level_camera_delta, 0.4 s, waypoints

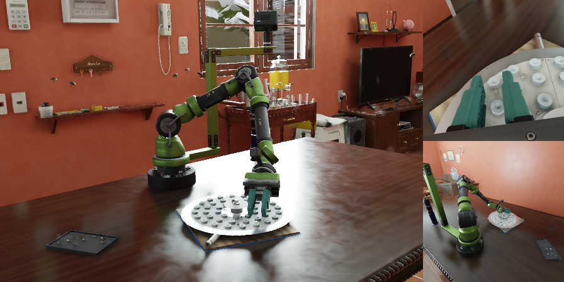R 105 414 1055, -23 40 -88, -97 1 26, 24. Camera 1228, -1 21 98, 100 3 0

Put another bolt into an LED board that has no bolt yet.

R500495500
